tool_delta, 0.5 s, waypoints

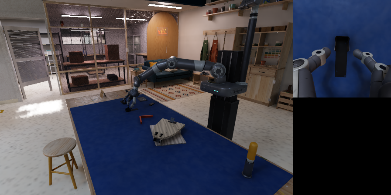R -186 627 1559, -34 92 -19, -49 0 87, 55, tips 0 -40 176, 30 125 157, 0 38 178, -30 122 159. Base. Camera 690, -1 33 94, 100 2 0

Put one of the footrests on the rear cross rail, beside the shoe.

R500499531500500500501t500501500i500500500m500500500r500503497 B500500500
